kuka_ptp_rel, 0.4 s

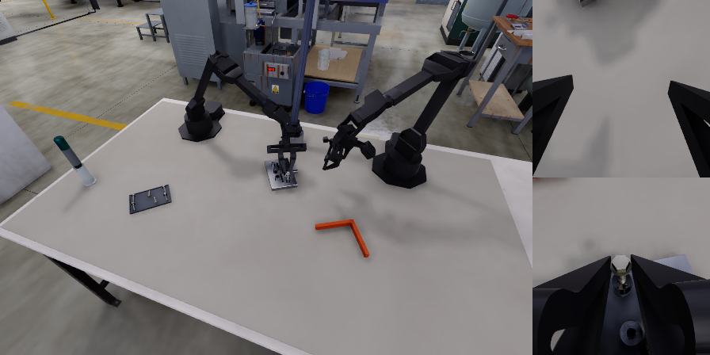R joints 81 33 87 -64 48 100, 284 57 65, 72 30 -63, 37 -93 -2, 13. L joints 50 -10 125 14 51 -47, 238 192 113, 1 -32 -95, -100 0 -1, 66. Camera 967 231 738, -66 -25 -71, -34 94 -2

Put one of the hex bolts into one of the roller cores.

R: PTP_REL {A1 0.00, A2 0.31, A3 -0.03, A4 -0.03, A5 0.01, A6 0.00}
R: GRIP(9.0)
